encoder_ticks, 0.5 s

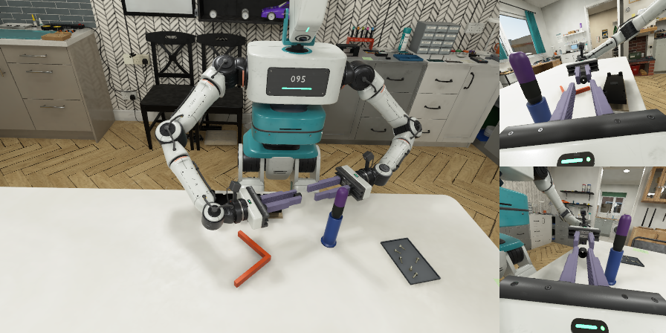R joints 58 36 -83 69 -16 76 -109, 424 -20 122, -35 94 -2, 94 35 -3, 19. L joints 6 52 -37 114 143 -29 77, 402 46 123, 34 -94 -2, -94 -34 -2, 33. Torso joints 313. Base. Camera 1098 -203 718, -81 5 -58, 3 100 4
2709,2456,1100,2827,1867,2912,803,19,2111,2637,1624,3342,3675,1717,2930,33,313,0,0,2048

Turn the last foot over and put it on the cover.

2885,2563,944,3063,1747,2717,1201,0,2275,2873,1521,3433,3482,1743,3100,25,315,0,0,2048
